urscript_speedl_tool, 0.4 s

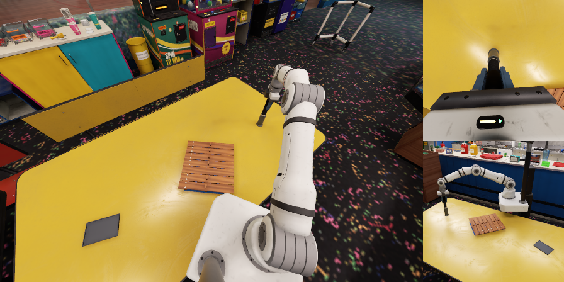R 359 612 701, 0 100 1, -8 1 -100, 29. Base. Head 22 55. Camera 785, 0 82 57, 100 0 0

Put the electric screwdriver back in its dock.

speedl(in_tool([0.000, 0.002, 0.003, 0.02, 0.01, 0.00]), a=5)
rq_move(134)
set_base([0.000, 0.000, 0.000])
set_head([0.00, 0.00])
